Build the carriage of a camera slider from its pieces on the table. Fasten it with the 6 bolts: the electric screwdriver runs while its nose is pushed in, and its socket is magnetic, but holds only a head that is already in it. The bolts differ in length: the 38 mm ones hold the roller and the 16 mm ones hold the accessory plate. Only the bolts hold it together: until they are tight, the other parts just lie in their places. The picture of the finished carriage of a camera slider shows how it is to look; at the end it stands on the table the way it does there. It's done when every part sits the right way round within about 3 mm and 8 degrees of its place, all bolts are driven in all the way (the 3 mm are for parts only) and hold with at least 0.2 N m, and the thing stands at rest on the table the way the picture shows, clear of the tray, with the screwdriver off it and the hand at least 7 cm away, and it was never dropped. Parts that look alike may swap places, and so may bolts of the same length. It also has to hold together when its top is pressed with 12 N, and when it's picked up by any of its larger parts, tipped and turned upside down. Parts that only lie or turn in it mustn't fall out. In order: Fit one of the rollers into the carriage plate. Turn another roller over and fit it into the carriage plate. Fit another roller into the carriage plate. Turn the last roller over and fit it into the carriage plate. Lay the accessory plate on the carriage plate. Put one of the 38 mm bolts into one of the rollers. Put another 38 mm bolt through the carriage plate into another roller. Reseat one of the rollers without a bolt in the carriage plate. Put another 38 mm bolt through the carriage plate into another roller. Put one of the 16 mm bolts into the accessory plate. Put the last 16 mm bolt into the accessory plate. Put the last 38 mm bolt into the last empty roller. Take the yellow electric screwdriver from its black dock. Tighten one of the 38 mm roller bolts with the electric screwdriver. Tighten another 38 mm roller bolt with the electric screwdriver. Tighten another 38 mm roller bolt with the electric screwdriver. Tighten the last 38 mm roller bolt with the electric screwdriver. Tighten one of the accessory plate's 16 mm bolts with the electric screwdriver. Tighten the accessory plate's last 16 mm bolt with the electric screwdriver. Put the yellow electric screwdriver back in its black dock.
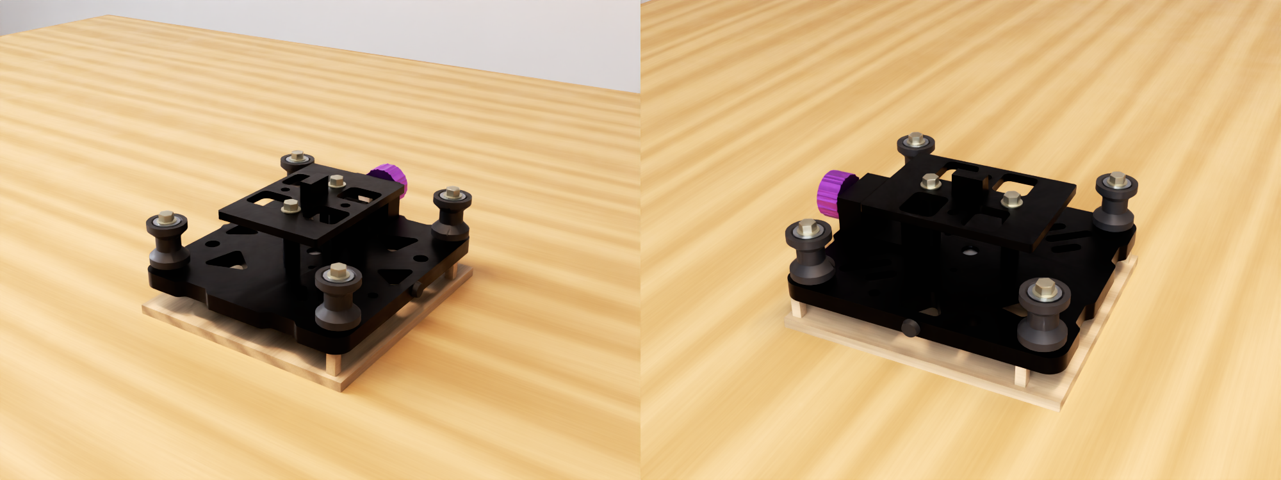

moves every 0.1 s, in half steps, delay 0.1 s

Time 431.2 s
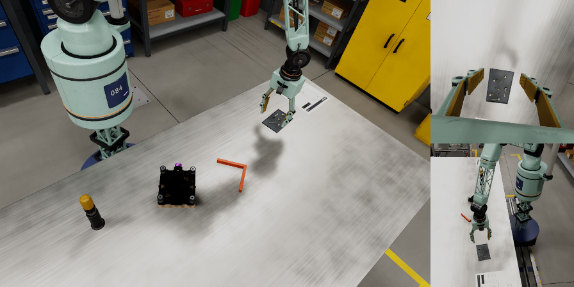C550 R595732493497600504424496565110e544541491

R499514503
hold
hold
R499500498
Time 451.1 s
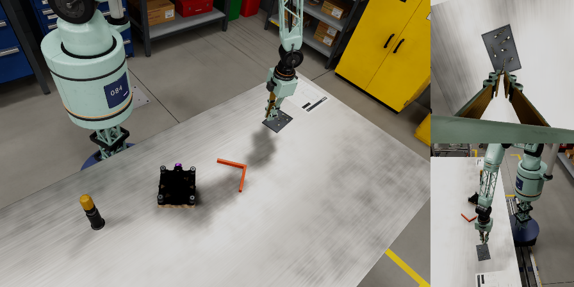C550 R590734495499600496536497407011e544541495

R419476442490500514500
R412482441487500517500
R410488439483498519500
R411490439480496520500
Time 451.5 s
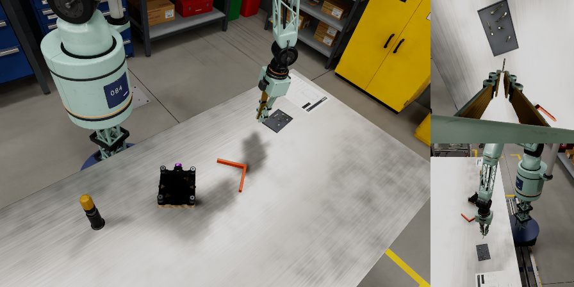C550 R575729484493599491536495407011e540534490

R410492435476494522500
R411492437474492522500
R411492439472490523500
R410488441470488524500
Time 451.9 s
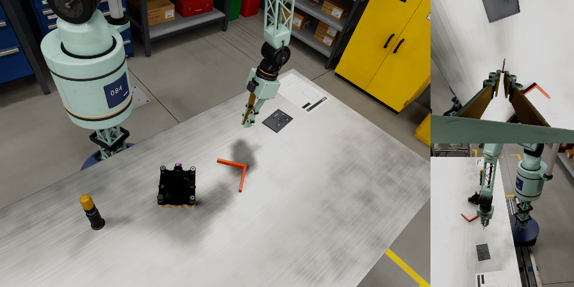C550 R556727472481596479541488410011e539532488

R414486444467486527500
R414486446468484529500
R417488447468484529500
R418488445468486529500
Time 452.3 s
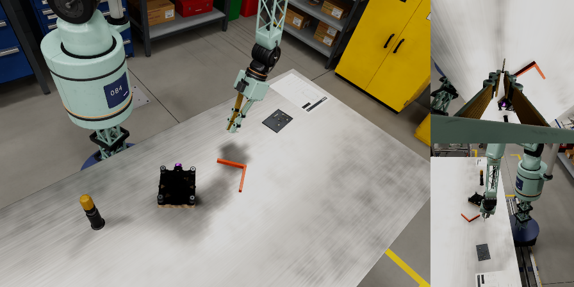C550 R539724460470586460552480417011e541534492

R424488445468486529500
R431488446469486531500
R434488448471486532500
R434488448471486532500
